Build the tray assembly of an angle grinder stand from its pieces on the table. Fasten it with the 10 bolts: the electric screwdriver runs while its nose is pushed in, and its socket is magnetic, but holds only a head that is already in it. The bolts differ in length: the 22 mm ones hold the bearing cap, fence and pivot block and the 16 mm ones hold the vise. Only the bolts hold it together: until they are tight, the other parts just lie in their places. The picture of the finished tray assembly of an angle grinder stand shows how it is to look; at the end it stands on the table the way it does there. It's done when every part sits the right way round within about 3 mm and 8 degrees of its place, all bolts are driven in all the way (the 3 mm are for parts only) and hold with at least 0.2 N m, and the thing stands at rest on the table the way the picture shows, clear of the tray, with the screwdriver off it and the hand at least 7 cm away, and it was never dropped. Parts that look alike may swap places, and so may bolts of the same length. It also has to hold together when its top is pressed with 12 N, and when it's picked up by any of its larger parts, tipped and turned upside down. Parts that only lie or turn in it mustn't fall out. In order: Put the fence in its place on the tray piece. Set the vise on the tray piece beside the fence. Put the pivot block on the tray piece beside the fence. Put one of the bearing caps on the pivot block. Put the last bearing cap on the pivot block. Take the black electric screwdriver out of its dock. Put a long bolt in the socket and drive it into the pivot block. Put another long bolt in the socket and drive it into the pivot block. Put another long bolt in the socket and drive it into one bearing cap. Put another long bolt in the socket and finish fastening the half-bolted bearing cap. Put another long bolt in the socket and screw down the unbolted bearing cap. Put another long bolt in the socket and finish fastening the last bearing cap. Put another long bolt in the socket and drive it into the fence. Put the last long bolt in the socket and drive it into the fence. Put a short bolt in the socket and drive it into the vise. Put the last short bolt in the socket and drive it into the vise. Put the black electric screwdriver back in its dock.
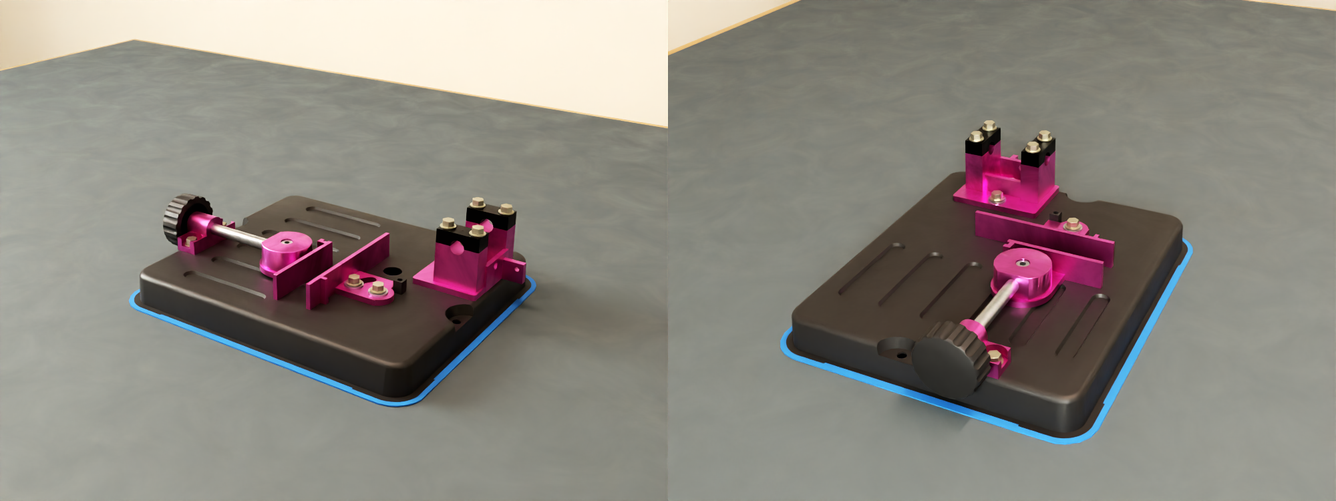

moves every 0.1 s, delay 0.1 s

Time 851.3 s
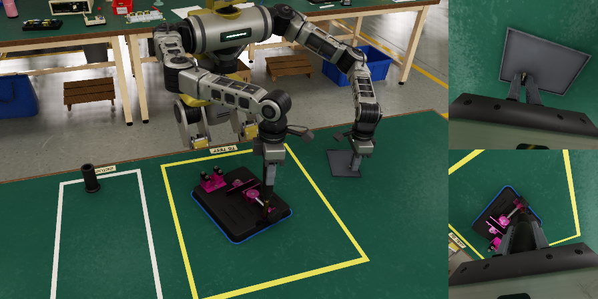C537 R529668441500600500506500400035e471614484 L611710502500600500501500600012e616645573

L500502500500500500488
hold
R500506500
hold
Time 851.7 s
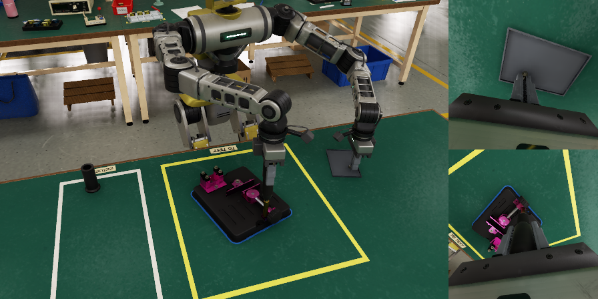C537 R529668441500600500506500400035e471614483 L611710502500600500501500600004e616645573

hold
hold
hold
hold
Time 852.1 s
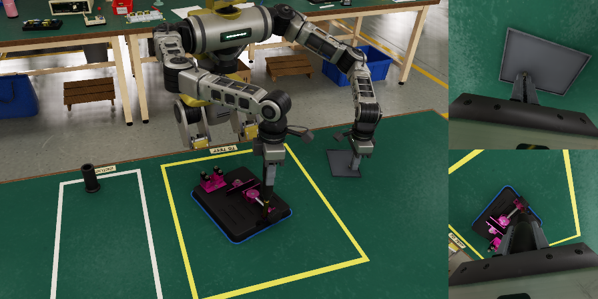C537 R529668441500600500506500400035e471614483 L611710502500600500501500600004e616645573

hold
R500505500
hold
hold
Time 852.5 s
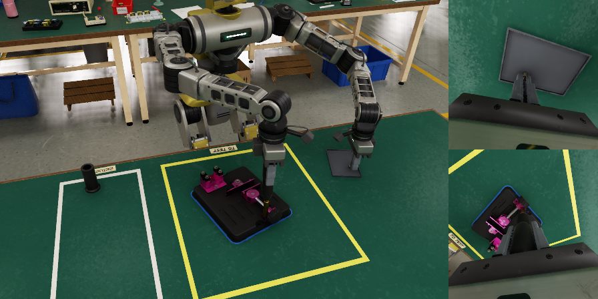C537 R529668441500600500506500400035e471614483 L611710502500600500501500600004e616645573

hold
R500505500
hold
R500506500
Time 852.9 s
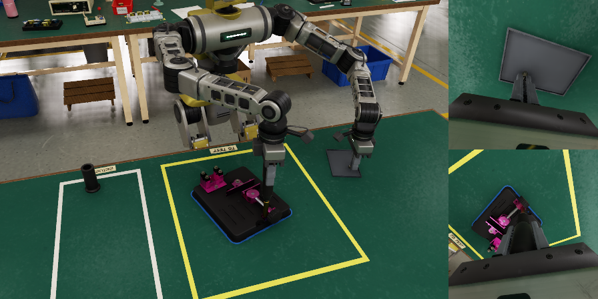C537 R529668441500600500506500400035e471614483 L611710502500600500501500600004e616645573

hold
hold
hold
R500506499
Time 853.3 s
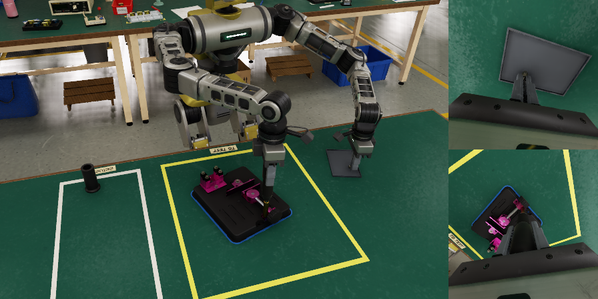C537 R529668441500600500506500400035e471615483 L611710502500600500501500600004e616645573

hold
hold
hold
R500506500
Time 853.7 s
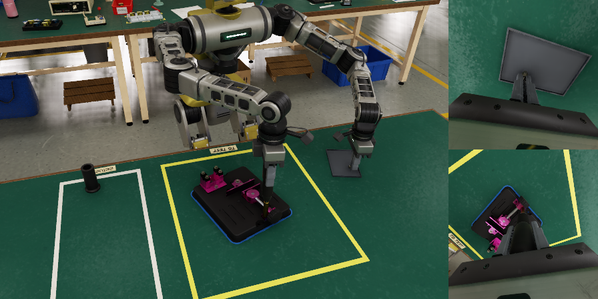C537 R529669441500600500506500400035e471615483 L611710502500600500501500600004e616645573

hold
hold
hold
hold
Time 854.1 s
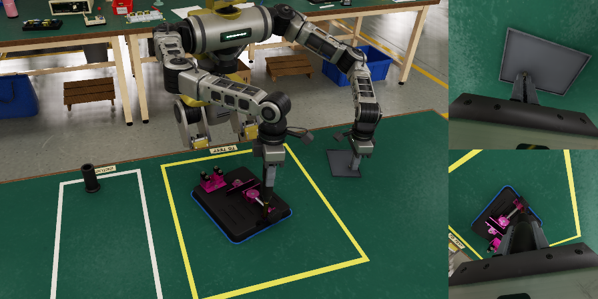C537 R529669441500600500507500400035e471615483 L611710502500600500501500600004e616645573

R500506500
hold
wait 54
L500499500
R500504500 L500494500
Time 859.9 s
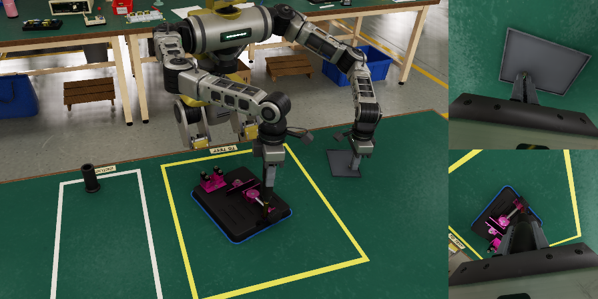C537 R529669441500600500506500400035e471615483 L610710502500600500501500600004e616645573

R499501500 L497487498498499501500
R499497500 L491483496496496504500
R500492500 L483483494492492507500
R500485500 L475486490488489510500
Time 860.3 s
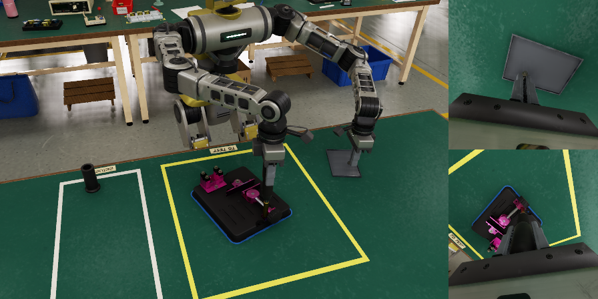C537 R529668440500600500506500400035e471614483 L607704501495600494494506600004e618644576

R502476503 L469489487485486513500
R505473510 L465492487484484516500
R509473518 L462493486484484518500e502511519
R512473526 L461493486484484519500
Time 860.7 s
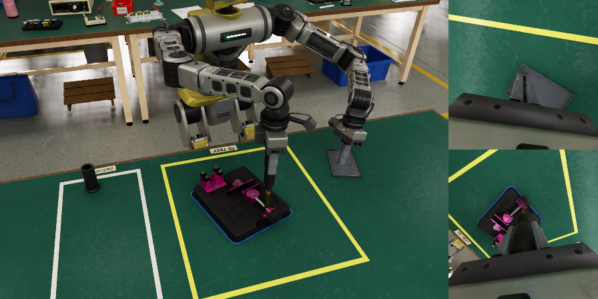C537 R531657444500600500506500400035e471609484 L592700495477592468469524592004e619648583

R516475533 L461492486484485520500
R519478539 L462492486485486521500
R521480543 L463491486486486523500
R521481543 L463490486486487524500
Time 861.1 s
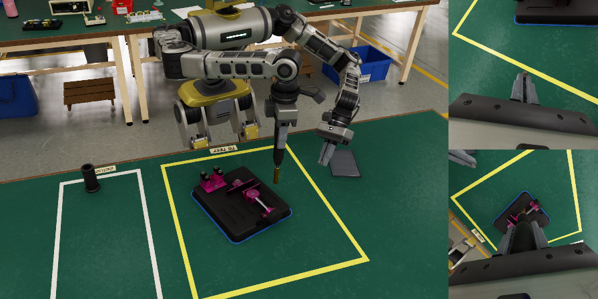C537 R539648460500600500506500400035e472604485 L575696489461572443441528576004e617656590

R521483541e512487506 L463489486486489524500
R519487539 L463488487487490525500
R516493533 L464488488488492525500
R512500524 L467490490490493523500e482522503
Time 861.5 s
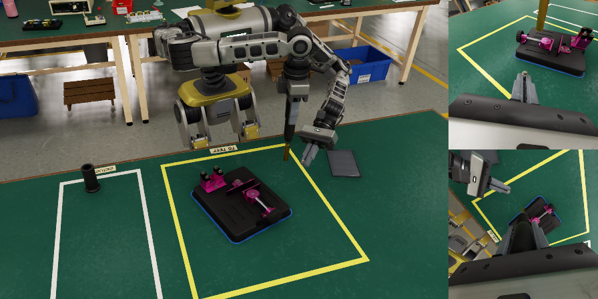C537 R547642477500600500506500400035e477600487 L559691484449543426423515562004e609666593

R508504515 L473491492491494520500
R504507508 L479493494493496516500
R501507502 L487495496496498510500
R499504500 L494498498498499505500
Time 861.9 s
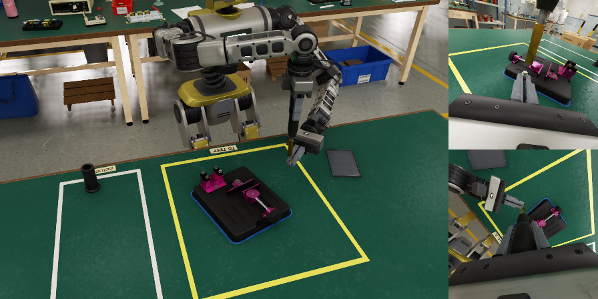C537 R550645481500600500506500400035e479601488 L550688481446523419417501556004e603673594

hold
hold
hold
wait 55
R500501501
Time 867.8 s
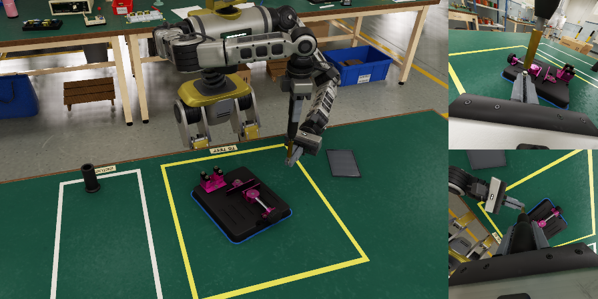C537 R549646481500600500506500400035e478602487 L549688481446521419417500555004e603673594

R500504501
R500506501 L500499500
R500504501
R500502500
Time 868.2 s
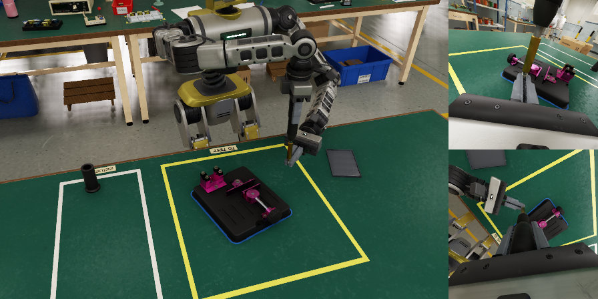C537 R550648481500600500506500400035e478603487 L549688481446521419417500555004e603673594

R500502500
R500502500
R500502501500509500500
R500501501500525500500
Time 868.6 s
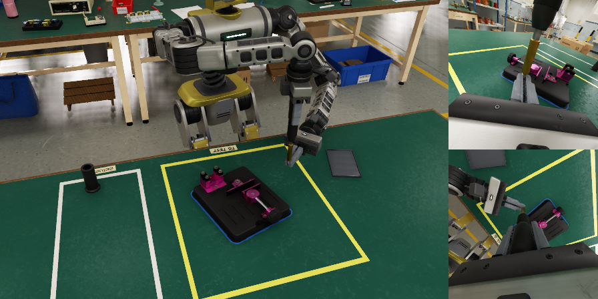C537 R550649481500600500501500400035e478603487 L550688481446522419417500555004e603673594

R501501501500536500500
R501501501500539500500
R500501500500539500500
R500501500500539500500
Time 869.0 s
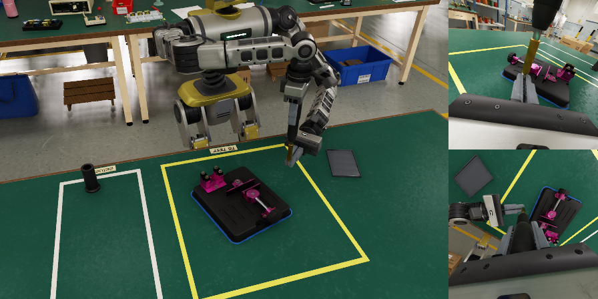C537 R550649482500600500448500415035e478602487 L550688481446522419417500555004e603673594

R500501500500540500500
R500502501500540501500
R500502501500525500500
R500501501500500500500
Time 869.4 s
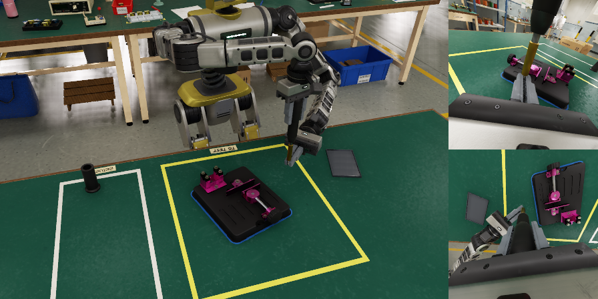C537 R550649482500600500413500451035e478601487 L549688481446521419417500555004e603673594

R500501501500488500500
R500501501500491500500
hold
R500500500
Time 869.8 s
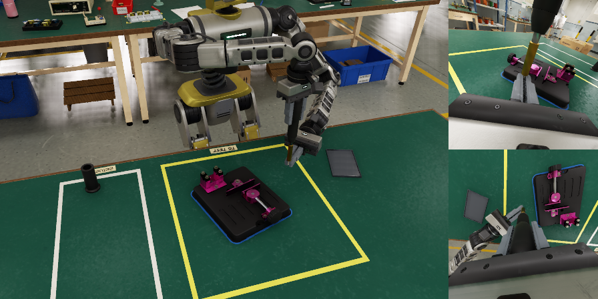C537 R550649482500600499419499441035e478602487 L550688481446522419417500555004e603673594

hold
hold
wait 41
L499500500500500500515
L499500500500500500508
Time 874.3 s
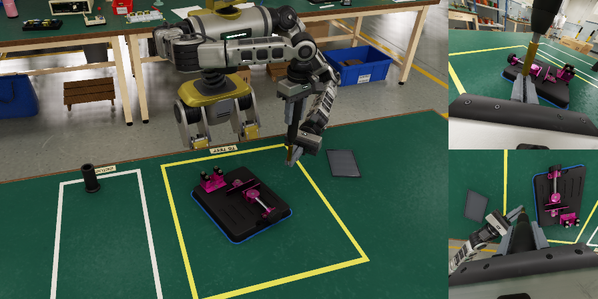C537 R550649482500600499419499441035e479602487 L550688481446522419417500555004e603673594

hold
hold
R500497500 L501500502
R500494500 L503499505
R500492498 L508498509501501498500
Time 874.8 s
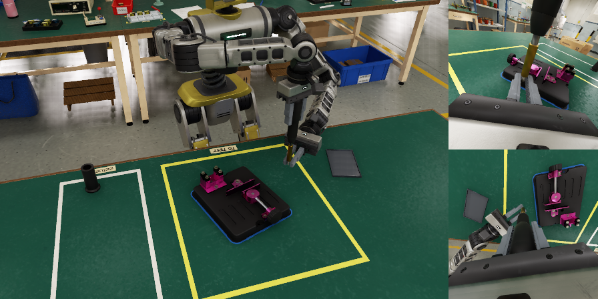C537 R550649482500600500419500441035e478601487 L550688481446521419417500555012e603673594

R498491493 L516497514503501494500
R496493486 L524496517506502490500
R492498475 L533496518510503485500
R488505466 L540495518514504481500
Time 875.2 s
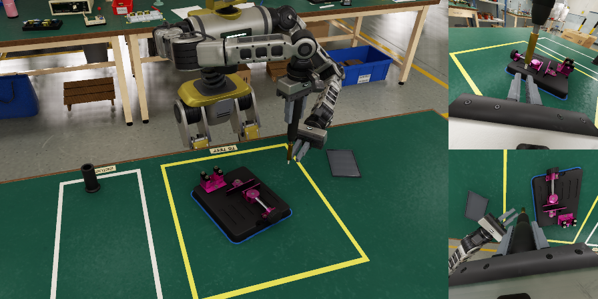C537 R549647477500600500419500441035e478601487 L558686487447533422418506557012e611665599

R484511458 L544495518516506478500
R482515454 L545494518517507477500
R483516454 L546494517518508477500
R485517458 L547493517519509477500
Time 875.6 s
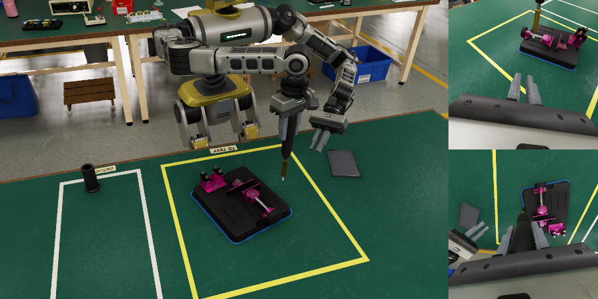C537 R542652459500600500419500441035e475605485 L577684495458565437427517567012e620651598

R489516466 L546492518520510478500e511471483
R493514477 L546492519520511479500
R497511488500500500500 L548491520521512480500
R499508495 L547491520521512481500
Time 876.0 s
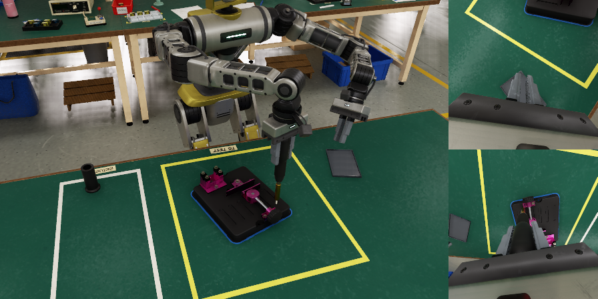C537 R537659446500600500419500441035e477609485 L598680503476591465444517581012e624640591

R500504498 L544491518520511483500
L539492515518510486500
L529493512515508490500
L519496508510506493500
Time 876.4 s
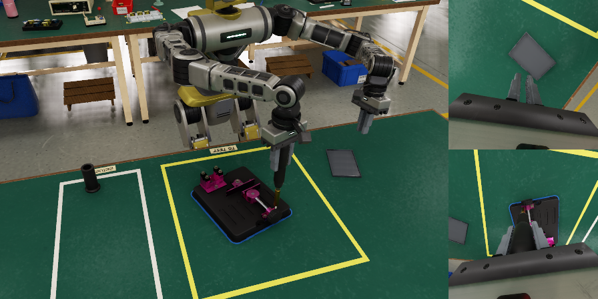C537 R537661445500600500419500441035e477610486 L616676510495600494460504592012e624634583

L509499504505503496500
hold
hold
L499500500
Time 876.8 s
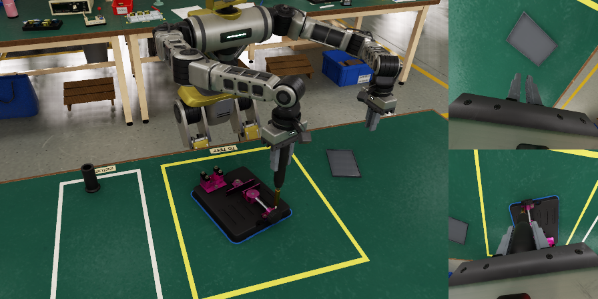C537 R537661445500600500419500441035e477610486 L620676511500600500464500593012e624633582

hold
hold
hold
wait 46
R499499501
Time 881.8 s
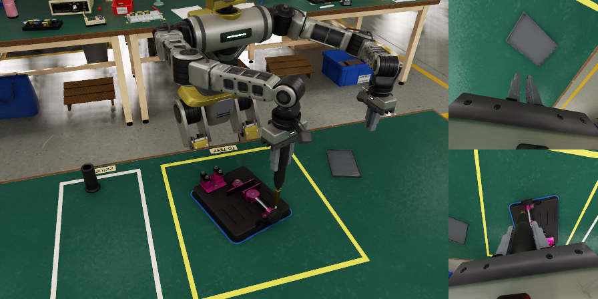C537 R537661445500600500419500441035e477610486 L619676511500600500464500593012e624633582

R499500501
R499502500
R500504501
R500504501
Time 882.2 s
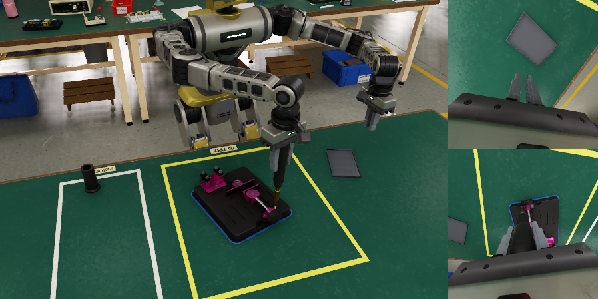C537 R537662445500600500419500441035e477610485 L619676511500600500464500593012e624633582

R500504500
R500504500
R500504500
R500502501
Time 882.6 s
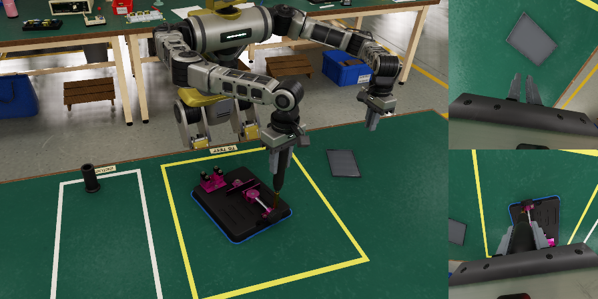C537 R537664445500600500419500441035e477611485 L619676511500600500464500593012e624633582

R500501501
hold
hold
hold
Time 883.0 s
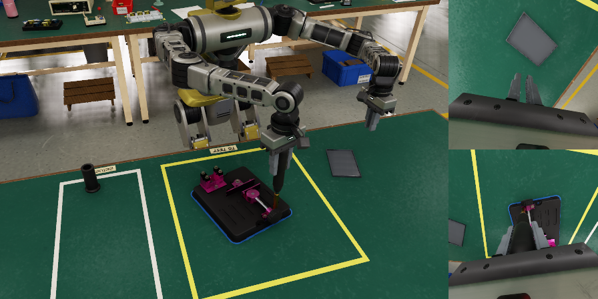C537 R537665446500600500419500441035e476612485 L619676511500600500464500593012e624633582

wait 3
R500500500
R500502500
R500504500
R500505500
R500505500
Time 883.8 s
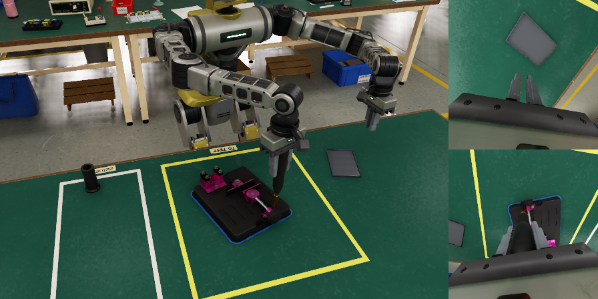C537 R537667446500600500419500441035e476612485 L619676511500600500464500593012e624633582

R500506500
R500507500
R500506500
R500506500
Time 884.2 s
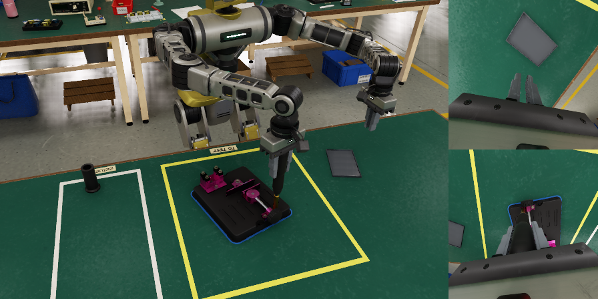C537 R537667446500600500419500441035e476613485 L619676511500600500464500593012e624633582

hold
R499506500
hold
hold
